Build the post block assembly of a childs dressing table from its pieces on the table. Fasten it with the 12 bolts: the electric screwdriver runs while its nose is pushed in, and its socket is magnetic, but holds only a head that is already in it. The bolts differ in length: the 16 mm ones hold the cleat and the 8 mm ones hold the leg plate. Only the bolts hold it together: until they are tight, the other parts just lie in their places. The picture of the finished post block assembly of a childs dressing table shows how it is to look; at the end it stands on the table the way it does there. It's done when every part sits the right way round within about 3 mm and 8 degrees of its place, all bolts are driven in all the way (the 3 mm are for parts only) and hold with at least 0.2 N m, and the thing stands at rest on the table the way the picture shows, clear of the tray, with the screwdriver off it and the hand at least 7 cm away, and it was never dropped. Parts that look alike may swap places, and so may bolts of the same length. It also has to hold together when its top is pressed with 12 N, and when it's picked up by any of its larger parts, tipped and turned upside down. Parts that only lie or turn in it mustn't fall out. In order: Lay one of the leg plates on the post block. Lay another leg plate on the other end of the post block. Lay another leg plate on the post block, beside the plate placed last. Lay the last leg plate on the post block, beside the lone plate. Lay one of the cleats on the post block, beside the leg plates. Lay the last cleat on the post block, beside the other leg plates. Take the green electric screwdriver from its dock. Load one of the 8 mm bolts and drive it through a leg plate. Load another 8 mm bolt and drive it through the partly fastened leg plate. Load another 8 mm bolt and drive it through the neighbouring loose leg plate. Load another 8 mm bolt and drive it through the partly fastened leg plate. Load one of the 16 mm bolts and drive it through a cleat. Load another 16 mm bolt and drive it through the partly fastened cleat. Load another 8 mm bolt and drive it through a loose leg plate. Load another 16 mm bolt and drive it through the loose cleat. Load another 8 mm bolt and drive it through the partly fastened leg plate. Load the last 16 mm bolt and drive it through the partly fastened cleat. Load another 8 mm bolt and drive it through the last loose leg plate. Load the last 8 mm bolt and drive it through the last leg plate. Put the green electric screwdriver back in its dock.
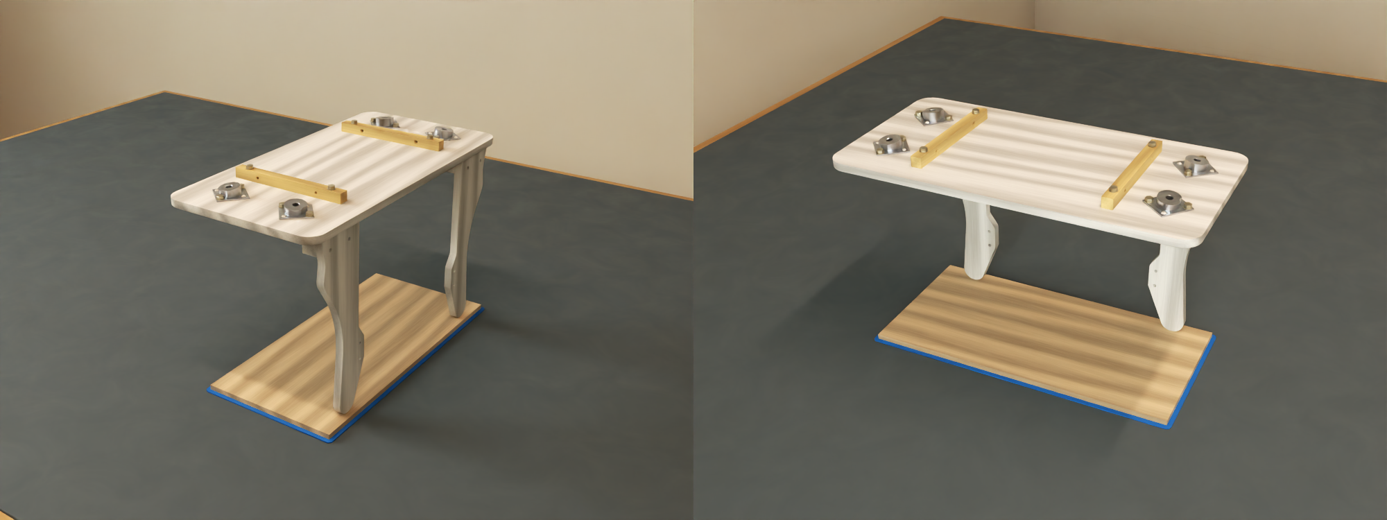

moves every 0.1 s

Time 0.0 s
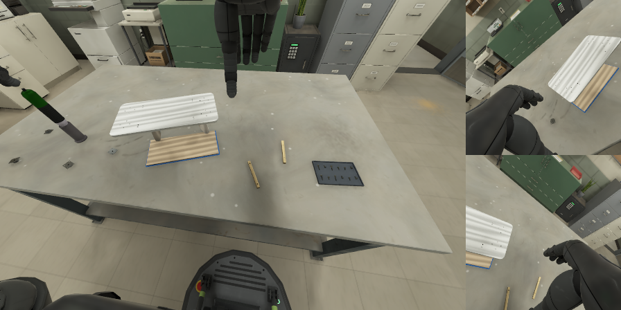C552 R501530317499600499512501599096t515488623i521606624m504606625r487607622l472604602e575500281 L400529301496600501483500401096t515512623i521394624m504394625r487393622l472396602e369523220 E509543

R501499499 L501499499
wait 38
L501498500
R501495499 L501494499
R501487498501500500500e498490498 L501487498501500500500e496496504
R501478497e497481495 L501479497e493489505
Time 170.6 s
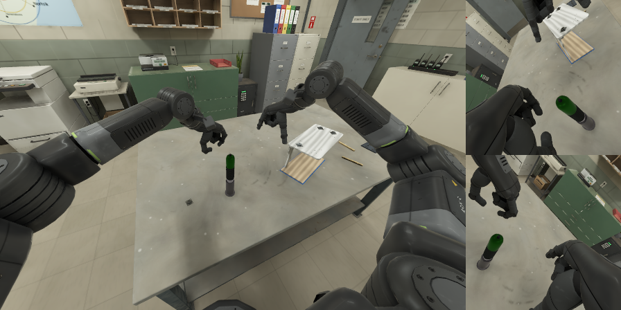C539 R538570365500600499435501576071t515488623i515605624m506543574r490540566l479539560e608557310 L485584362497600503433500426017t517475606i517431608m507456574r490460566l478461559e422546283 E476536

hold
hold
hold
hold
hold
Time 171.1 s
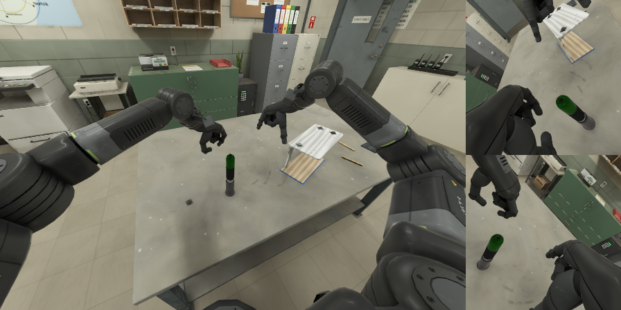C539 R538570365500600499435501576071t515488623i515605624m506543574r490540566l479539560e609557310 L485584362498600503433500426017t517475606i517431608m507456574r490460566l478461559e422546283 E476536

hold
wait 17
Li500501500
L498503498t500499500i500502499r500500499
L494510497500501500500t500500501i500501500r500500499
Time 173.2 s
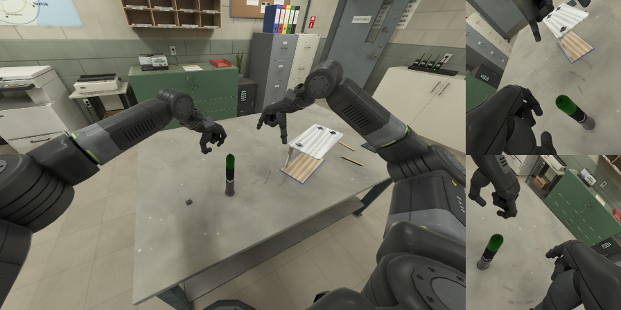C539 R538570365500600499435501576071t515488623i515605624m506543574r490540566l479539560e608557310 L485585362498600503433500426016t517475606i517432607m507456574r490460566l478461559e422546283 E476536

L486521494500503500500t500499500i500501500
L479533492500505500500t500495499i500504499m500500498r500500499l501500499
L473543490500506500500t500491497i501508497m500500497r500500497l501500497
L471548489500506500500t501489497i502510496m500500497
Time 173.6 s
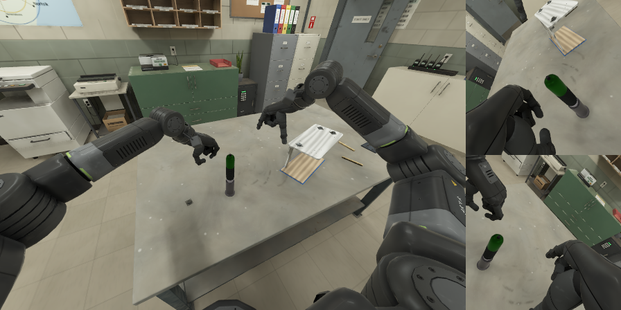C539 R538570365500600499435501576071t515488623i515605624m506543574r490540566l479539560e608557310 L476599359498600503428500431006t517468604i518438606m507456571r490460564l479461557e416554281 E476536

L470550488501506500500t500502501i499497501m500500502r500500502l500500502e478529487
L470551488500507500500i499494503m500500502r500500502l500500502
L470550488500507500500t500507502m500500502r500500502
L468552489500507500500t500503501m500500501r500500501l500500501
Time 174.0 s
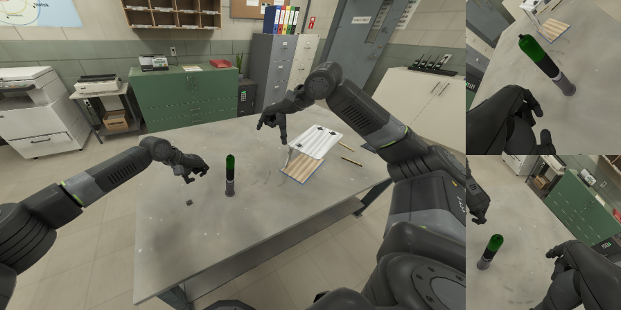C539 R538570365500600499435501576071t515488623i515605624m506543574r490540566l479539560e609557310 L465620355498600503422500437012t517472606i517434608m507457573r490460565l479461559e407567276 E476536

L470549490501506500500
L472548491500505500500e493526489
L479544492500504500500
L486540494500503500500
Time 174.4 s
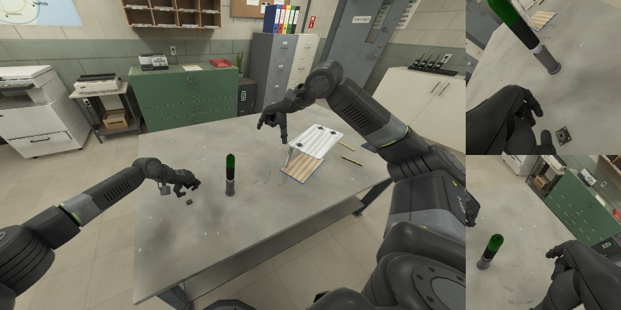C539 R538570365500600499435501576071t515488623i515605624m506543574r490540566l479539560e609557310 L455638352498600503418501443012t517473606i517434608m507457574r490460566l479461560e404577271 E476536

L493532496
L497523497
L499513499
hold
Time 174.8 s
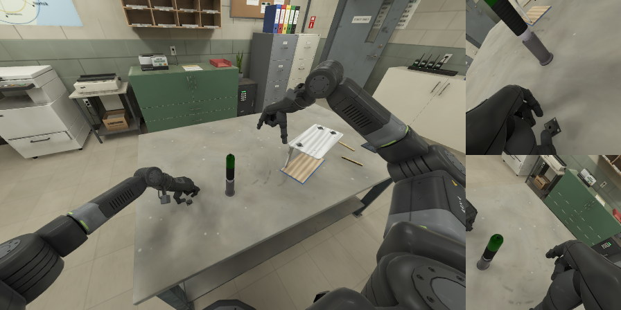C539 R538570365500600499435501576071t515488623i515605624m506543574r490540566l479539560e609557310 L454647352498600503417500444012t517473606i517434608m507457574r490460566l479461560e406583269 E476536

L500500499
hold
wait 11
L499502499
L499504500
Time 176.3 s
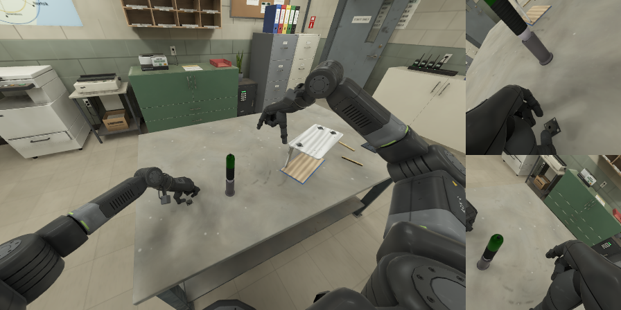C539 R538570365500600499435501576071t515488623i515605624m506543574r490540566l479539560e609557310 L454647352498600503417500444012t517473606i517434608m507457574r490460566l479461560e406584269 E476536

L499505500
L499505500
L499505500
L499505500
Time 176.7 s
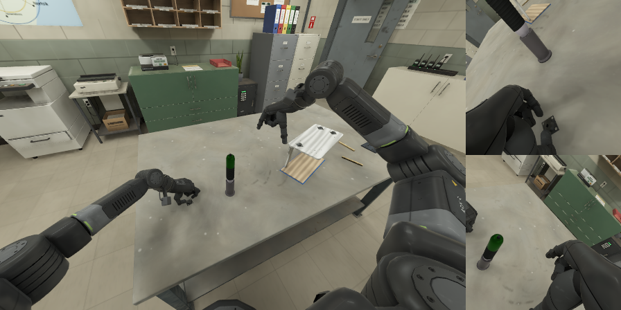C539 R538570365500600499435501576071t515488623i515605624m506543574r490540566l479539560e609557310 L454650352498600503417500444012t517473606i517434608m507457574r490460566l479461560e408585270 E476536

L499505499
L499505499
L500504499
L500503499
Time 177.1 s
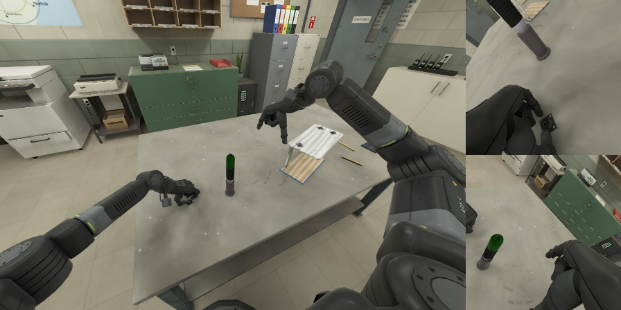C539 R538570365500600499435501576071t515488623i515605624m506543574r490540566l479539560e609557310 L453652352498600503417500444012t517473606i517434608m507457574r490460566l479461560e409586270 E476536

L500502499
L499501499
L500501499
L500501499
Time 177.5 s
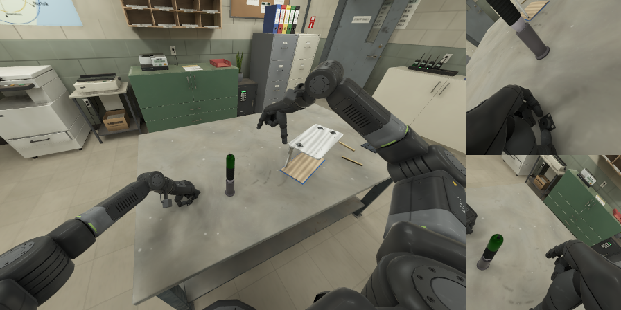C539 R538570365500600499435501576071t515488623i515605624m506543574r490540566l479539560e609557310 L453653352498600503417500444012t517473606i517434608m507457574r490460566l479461560e409587270 E476536

L500501499
L499499499
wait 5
L500499499
L500498499
L500497499t500499500i500501500
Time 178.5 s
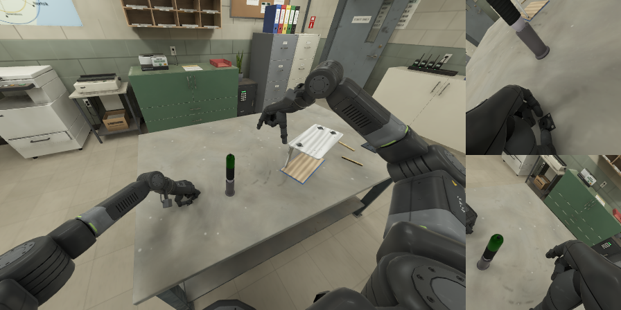C539 R538570365500600499435501576071t515488623i515605624m506543574r490540566l479539560e609557310 L453653353498600503417500444012t517473606i517434608m507457574r490460566l479461560e409587270 E476536

Lt500495500i500505500
hold
Li501505500
Lt500498500i501505500
